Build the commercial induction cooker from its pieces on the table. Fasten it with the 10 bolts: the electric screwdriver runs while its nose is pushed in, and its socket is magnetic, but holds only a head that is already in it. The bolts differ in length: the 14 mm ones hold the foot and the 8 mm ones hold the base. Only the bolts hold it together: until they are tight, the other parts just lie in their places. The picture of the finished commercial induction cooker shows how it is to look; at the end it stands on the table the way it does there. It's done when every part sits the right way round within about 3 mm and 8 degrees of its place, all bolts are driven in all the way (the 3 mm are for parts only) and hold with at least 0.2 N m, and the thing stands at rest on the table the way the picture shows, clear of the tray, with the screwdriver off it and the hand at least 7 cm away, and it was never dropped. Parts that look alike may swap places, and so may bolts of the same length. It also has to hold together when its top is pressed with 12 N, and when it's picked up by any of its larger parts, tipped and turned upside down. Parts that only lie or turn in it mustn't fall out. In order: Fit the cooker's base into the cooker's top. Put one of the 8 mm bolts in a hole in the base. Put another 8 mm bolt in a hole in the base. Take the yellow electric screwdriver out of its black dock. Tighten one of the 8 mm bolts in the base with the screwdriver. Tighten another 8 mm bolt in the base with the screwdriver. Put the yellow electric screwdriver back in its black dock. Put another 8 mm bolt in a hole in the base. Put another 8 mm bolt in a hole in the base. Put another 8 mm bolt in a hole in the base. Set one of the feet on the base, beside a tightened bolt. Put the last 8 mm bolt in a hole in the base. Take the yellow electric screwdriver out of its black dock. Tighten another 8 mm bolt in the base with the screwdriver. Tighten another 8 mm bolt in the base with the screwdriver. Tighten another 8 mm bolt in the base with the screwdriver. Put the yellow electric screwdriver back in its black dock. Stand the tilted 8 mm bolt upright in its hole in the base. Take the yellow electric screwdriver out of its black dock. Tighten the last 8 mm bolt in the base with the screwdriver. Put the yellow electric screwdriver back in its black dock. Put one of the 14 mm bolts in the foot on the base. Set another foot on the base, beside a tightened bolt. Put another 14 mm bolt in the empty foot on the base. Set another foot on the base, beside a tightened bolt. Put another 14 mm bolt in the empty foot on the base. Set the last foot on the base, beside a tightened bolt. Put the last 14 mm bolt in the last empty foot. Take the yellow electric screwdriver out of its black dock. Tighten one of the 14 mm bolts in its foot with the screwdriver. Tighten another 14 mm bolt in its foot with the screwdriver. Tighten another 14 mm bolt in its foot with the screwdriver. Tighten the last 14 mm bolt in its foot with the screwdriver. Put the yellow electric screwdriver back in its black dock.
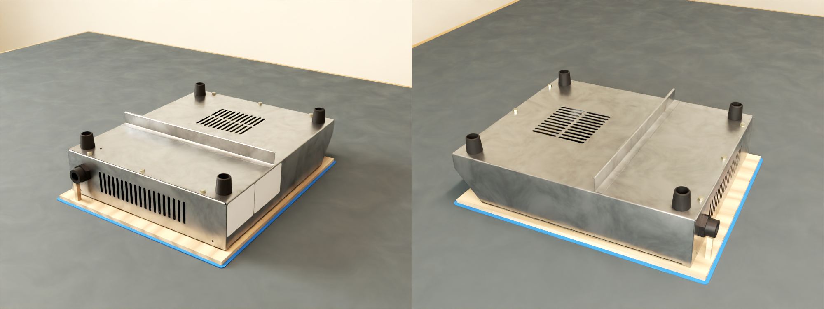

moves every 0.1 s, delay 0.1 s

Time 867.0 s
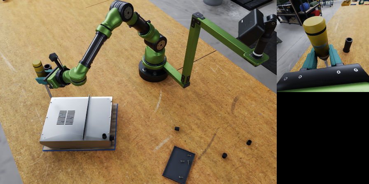C549 R398689439417541539542500591036e486631474

hold
hold
hold
hold
hold
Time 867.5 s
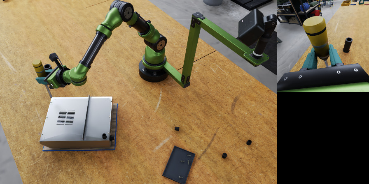C549 R398689439417541539542500591036e486631474

hold
hold
hold
hold
hold
